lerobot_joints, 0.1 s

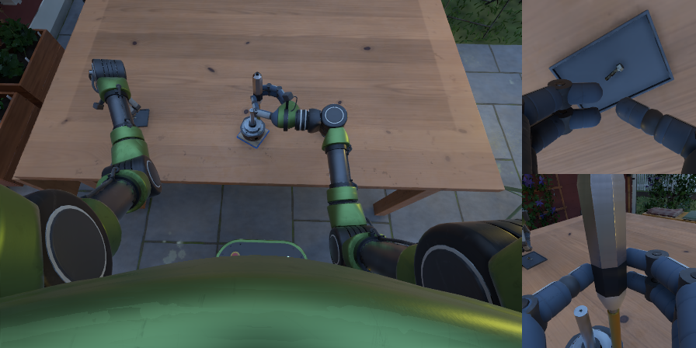R joints -5 4 94 83 -82 12, 591 24 197, 69 72 -11, 72 -69 1, 22, tips 0 -19 144, 12 20 146, -12 20 145. L joints 23 28 68 -26 -65 -138, 625 505 49, 0 0 -100, 48 88 0, 11, tips 0 14 129, 12 -14 130, -12 -13 130. Torso joints 606. Base. Camera 89 3 825, 36 1 -93, 3 -100 0
{"right_j1.pos": -5.1, "right_j2.pos": 4.0, "right_j3.pos": 93.5, "right_j4.pos": 83.5, "right_j5.pos": -82.0, "right_j6.pos": 11.9, "right_grip.pos": 18, "right_thumb_x.pos": 0.0, "right_thumb_y.pos": -19.4, "right_thumb_z.pos": 143.6, "right_index_x.pos": 11.5, "right_index_y.pos": 19.8, "right_index_z.pos": 145.7, "right_middle_x.pos": -11.5, "right_middle_y.pos": 19.8, "right_middle_z.pos": 145.5, "left_j1.pos": 23.4, "left_j2.pos": 28.1, "left_j3.pos": 68.0, "left_j4.pos": -25.9, "left_j5.pos": -64.9, "left_j6.pos": -137.9, "left_grip.pos": 8, "left_thumb_x.pos": 0.0, "left_thumb_y.pos": 14.2, "left_thumb_z.pos": 129.2, "left_index_x.pos": 11.5, "left_index_y.pos": -13.6, "left_index_z.pos": 130.3, "left_middle_x.pos": -11.5, "left_middle_y.pos": -13.3, "left_middle_z.pos": 130.5, "t1.pos": 605.6, "forward.pos": 0.0, "left.pos": 0.0, "turn_left.pos": 0.0}

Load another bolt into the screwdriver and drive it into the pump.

{"right_j1.pos": -5.1, "right_j2.pos": 4.0, "right_j3.pos": 93.1, "right_j4.pos": 83.4, "right_j5.pos": -82.0, "right_j6.pos": 11.7, "right_grip.pos": 6, "right_thumb_x.pos": 0.0, "right_thumb_y.pos": 3.9, "right_thumb_z.pos": 133.3, "right_index_x.pos": 11.5, "right_index_y.pos": -1.0, "right_index_z.pos": 136.9, "right_middle_x.pos": -11.5, "right_middle_y.pos": 0.6, "right_middle_z.pos": 138.3, "left_j1.pos": 23.4, "left_j2.pos": 28.2, "left_j3.pos": 67.9, "left_j4.pos": -25.9, "left_j5.pos": -64.9, "left_j6.pos": -137.9, "left_grip.pos": 8, "left_thumb_x.pos": 0.0, "left_thumb_y.pos": 14.3, "left_thumb_z.pos": 129.2, "left_index_x.pos": 11.5, "left_index_y.pos": -12.9, "left_index_z.pos": 130.2, "left_middle_x.pos": -11.5, "left_middle_y.pos": -13.3, "left_middle_z.pos": 130.4, "t1.pos": 605.3, "forward.pos": -0.2, "left.pos": 0.0, "turn_left.pos": 0.0}
